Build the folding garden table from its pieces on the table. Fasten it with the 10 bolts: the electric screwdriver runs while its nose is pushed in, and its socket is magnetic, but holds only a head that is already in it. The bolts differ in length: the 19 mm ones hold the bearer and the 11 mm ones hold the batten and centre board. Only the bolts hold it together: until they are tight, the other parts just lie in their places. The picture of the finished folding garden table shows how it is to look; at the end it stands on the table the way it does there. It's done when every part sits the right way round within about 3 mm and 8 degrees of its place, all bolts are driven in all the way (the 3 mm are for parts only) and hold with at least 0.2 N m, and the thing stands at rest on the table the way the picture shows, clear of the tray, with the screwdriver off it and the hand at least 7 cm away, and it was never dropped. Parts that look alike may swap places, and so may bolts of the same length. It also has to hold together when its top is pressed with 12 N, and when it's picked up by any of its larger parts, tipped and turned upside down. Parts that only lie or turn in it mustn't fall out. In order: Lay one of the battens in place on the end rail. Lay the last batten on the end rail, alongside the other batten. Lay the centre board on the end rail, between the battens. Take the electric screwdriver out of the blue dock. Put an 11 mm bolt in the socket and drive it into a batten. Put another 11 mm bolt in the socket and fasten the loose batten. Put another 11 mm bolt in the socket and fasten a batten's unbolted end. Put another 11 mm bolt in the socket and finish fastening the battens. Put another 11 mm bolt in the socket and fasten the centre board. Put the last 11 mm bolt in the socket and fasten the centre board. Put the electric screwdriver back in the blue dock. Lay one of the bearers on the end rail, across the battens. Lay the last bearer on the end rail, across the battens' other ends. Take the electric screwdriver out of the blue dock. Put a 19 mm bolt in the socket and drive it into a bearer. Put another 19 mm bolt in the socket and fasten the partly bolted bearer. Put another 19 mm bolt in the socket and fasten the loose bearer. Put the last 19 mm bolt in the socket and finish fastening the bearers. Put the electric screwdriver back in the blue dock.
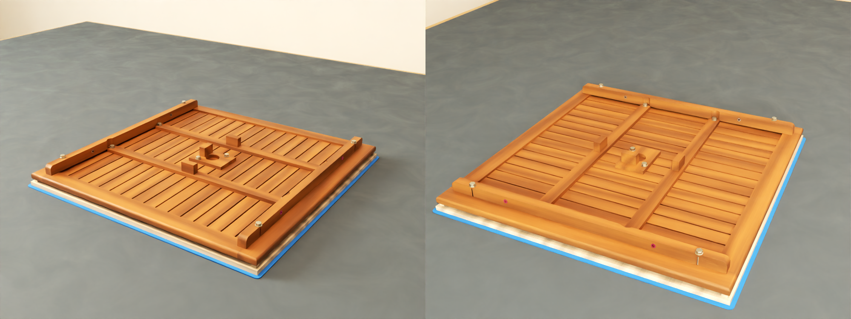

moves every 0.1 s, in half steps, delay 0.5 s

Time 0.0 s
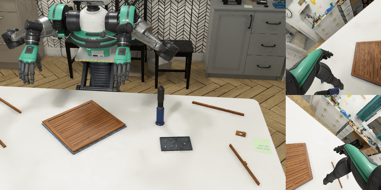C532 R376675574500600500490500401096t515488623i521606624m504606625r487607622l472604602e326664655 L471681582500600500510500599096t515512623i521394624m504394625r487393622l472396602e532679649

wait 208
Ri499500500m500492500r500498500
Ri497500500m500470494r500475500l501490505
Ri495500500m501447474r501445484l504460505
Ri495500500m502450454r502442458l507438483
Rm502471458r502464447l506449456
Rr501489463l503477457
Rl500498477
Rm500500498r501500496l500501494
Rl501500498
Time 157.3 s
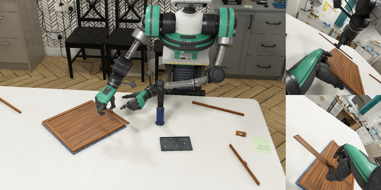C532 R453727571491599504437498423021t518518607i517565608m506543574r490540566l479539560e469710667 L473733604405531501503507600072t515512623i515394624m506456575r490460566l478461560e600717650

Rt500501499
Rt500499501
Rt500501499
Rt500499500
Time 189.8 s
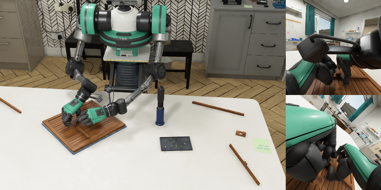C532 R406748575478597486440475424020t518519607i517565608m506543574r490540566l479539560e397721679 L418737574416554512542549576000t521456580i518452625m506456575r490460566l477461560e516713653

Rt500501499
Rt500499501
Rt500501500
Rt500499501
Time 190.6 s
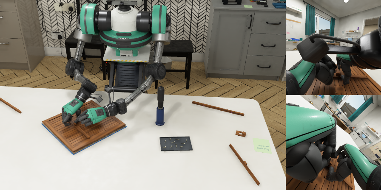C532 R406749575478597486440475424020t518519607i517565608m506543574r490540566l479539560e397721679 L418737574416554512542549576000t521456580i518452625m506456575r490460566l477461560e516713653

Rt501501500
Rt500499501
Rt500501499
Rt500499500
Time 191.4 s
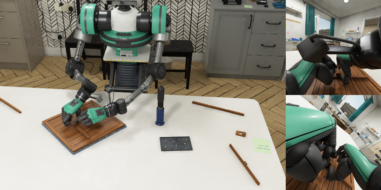C532 R406749575478597486440475424020t518519607i517565608m506543574r490540566l479539560e397721679 L418737574416554512542549576000t521456580i518452625m506456575r490460566l477461560e516713653

R500500500499500502500t500501500
R500500500498498503500t500499501
R500500500497498505500t500501499
R499500502494498506500t500499500
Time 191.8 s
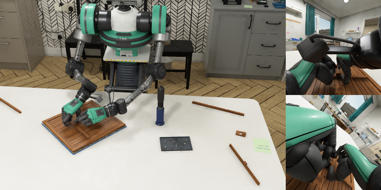C532 R406748575478597486440475424020t518519607i517565608m506543574r490540566l479539560e397721679 L418737574416554512542549576000t521456580i518452625m506456575r490460566l477461560e516713653

R499500502495498504500t500501499
R501500503498498503500
R500500500t500499501
R500502500499500502500t500499501
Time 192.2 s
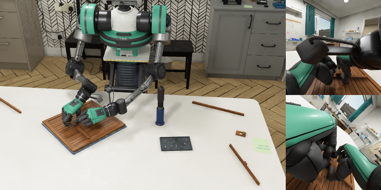C532 R406749575477596486440475424020t518519607i517565608m506543574r490540566l479539560e397721679 L418737574416554512542549576000t521456580i518452625m506456575r490460566l477461560e516713653

R501502498
Rt500501499
R502500501t500503499
R501500503t499501500
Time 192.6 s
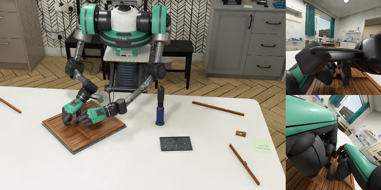C532 R406749575475595482442470424020t518519606i517565608m506543574r490540566l479539560e396721680 L418737574416554512542549576000t521456580i518452625m506456575r490460566l477461560e516713653

R498500503t499501500
R496500502t499501500
R496500500
hold
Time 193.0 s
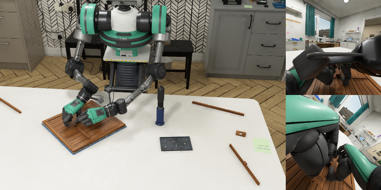C532 R406749575474595482442470424020t518519607i517565608m506543574r490540566l479539560e397721680 L418737574416554512542549576000t521456580i518452625m506456575r490460566l477461560e516713653

R499500497t500501499
R502502497
R504502498t501500500
R504502500t501500500
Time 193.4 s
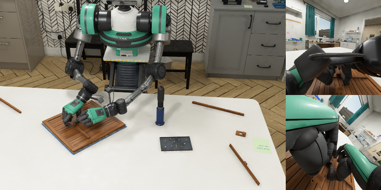C532 R406749576474595482442470424018t517521607i517565608m506543574r490540566l479539560e396721680 L418737574416554512542549576000t521456580i518452625m506456575r490460566l477461560e516713653

R502502504
hold
R499502502
Rt501499500
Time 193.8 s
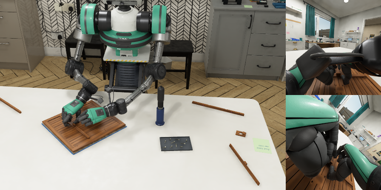C532 R406749575474595482442470424017t517522606i517565608m506543574r490540566l479539560e396721680 L418737574416554512542549576000t521456580i518452625m506456575r490460566l477461560e516713653

R498502499
hold
hold
hold
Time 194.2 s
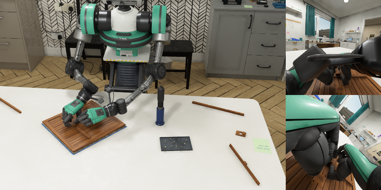C532 R406749575474595482442470424016t517523606i517565608m506543574r490540566l479539560e397721680 L418737574416554512542549576000t521456580i518452625m506456575r490460566l477461560e516713653

hold
hold
hold
hold
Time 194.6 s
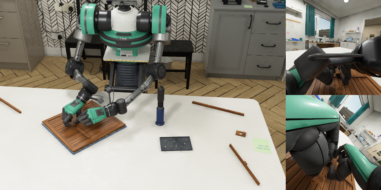C532 R406750575474595482442470424017t518522606i517565608m506543574r490540566l479539560e397721680 L418737574416554512542549576000t521456580i518452625m506456575r490460566l477461560e516713653

Rt501499500
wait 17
Rt501499501
hold
hold
hold
Rt501499500
hold
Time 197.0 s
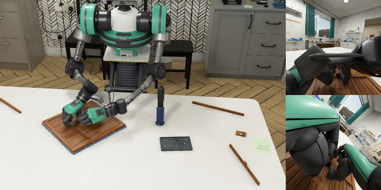C532 R406750575474595482442470424017t518522606i517565608m506543574r490540566l479539560e397721680 L418737574416554512542549576000t521456580i518452625m506456575r490460566l477461560e516713653

hold
hold
hold
Rt501498500
hold
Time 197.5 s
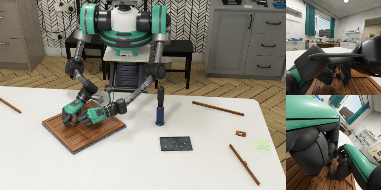C532 R406750575474595482442470424017t518522606i517565608m506543574r490540566l479539560e396721680 L418737574416554512542549576000t521456580i518452625m506456575r490460566l477461560e516713653

hold
hold
Rt501498501
hold
hold
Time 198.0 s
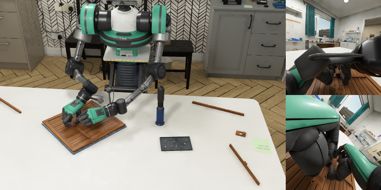C532 R406749575474595482442470424018t518521606i517565608m506543574r490540566l479539560e396721680 L418737574416554512542549576000t521456580i518452625m506456575r490460566l477461560e516713653

hold
hold
hold
hold
hold
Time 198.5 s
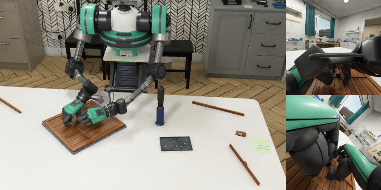C532 R406749575474595482442470424019t518520606i517565608m506543574r490540566l479539560e396721680 L418737574416554512542549576000t521456580i518452625m506456575r490460566l477461560e516713653

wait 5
Rt500498500
hold
hold
Rt501500500
Rt500498501
Rt501500500
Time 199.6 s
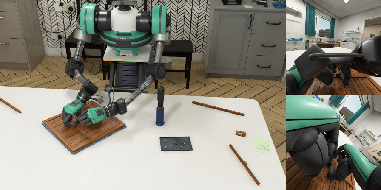C532 R406749575474595482442470424019t518520607i517565608m506543574r490540566l479539560e397721680 L418737574416554512542549576000t521456580i518452625m506456575r490460566l477461560e516713653

Rt500498500
hold
hold
Rt501500500
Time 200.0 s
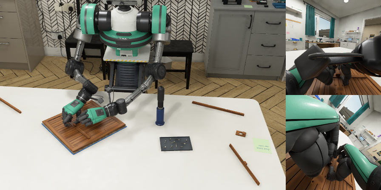C532 R406749575474595482442470424019t518520606i517565608m506543574r490540566l479539560e397721680 L418737574416554512542549576000t521456580i518452625m506456575r490460566l477461560e516713653

Rt501498501
Rt501500500
Rt501498501
Rt501500500
hold
